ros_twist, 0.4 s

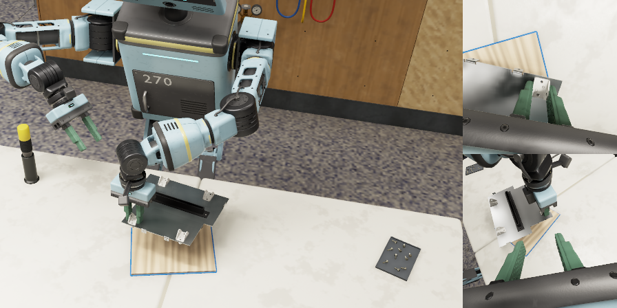R 472 -145 307, 30 64 -71, 90 -43 0, 48. L 562 3 143, 0 1 -100, -21 -98 0, 22. Base. Camera 1717 380 1291, -79 -9 -60, -16 98 7

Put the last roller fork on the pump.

right_twist: {linear: {x: 0.000, y: 0.000, z: 0.000}, angular: {x: 0.00, y: 0.00, z: 0.00}}
right_gripper: {position: 0.048}
left_twist: {linear: {x: -0.002, y: 0.002, z: -0.005}, angular: {x: -0.01, y: -0.01, z: 0.00}}
left_gripper: {position: 0.013}
cmd_vel: {linear: {x: 0.000, y: 0.000}, angular: {z: 0.000}}
